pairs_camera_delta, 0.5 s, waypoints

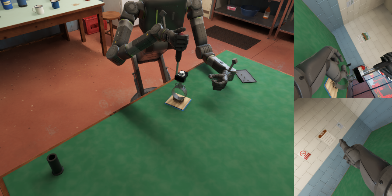R 215 -276 1002, 95 13 -28, -31 52 -80, 0, tips 65 95 80, 22 46 74, 5 42 72, -11 41 71, -29 49 74. L 345 -101 1191, -95 -5 -31, -21 -64 74, 4, tips 18 -33 106, 18 -60 108, 6 -44 74, -10 -40 66, -21 -39 59. Base. Camera 835, 0 -77 -64

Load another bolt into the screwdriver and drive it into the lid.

R: position x=+1 y=+0 z=-1 rotation rx=+0.1 ry=-0.2 rz=+0.2 thumb thumb_x=-1 thumb_y=+0 thumb_z=+0 index index_x=+0 index_y=+0 index_z=-3 middle middle_x=+0 middle_y=+2 middle_z=-3 ring ring_x=+0 ring_y=+1 ring_z=-2 little little_x=+0 little_y=+0 little_z=+0 | L: position x=+0 y=+0 z=+0 rotation rx=+0.0 ry=+0.0 rz=+0.0 thumb thumb_x=+0 thumb_y=+0 thumb_z=+0 index index_x=+0 index_y=+0 index_z=+0 middle middle_x=+0 middle_y=+0 middle_z=+0 ring ring_x=+0 ring_y=+0 ring_z=+0 little little_x=+0 little_y=+0 little_z=+0 | base forward=+0 left=+0 turn_left=+0.0
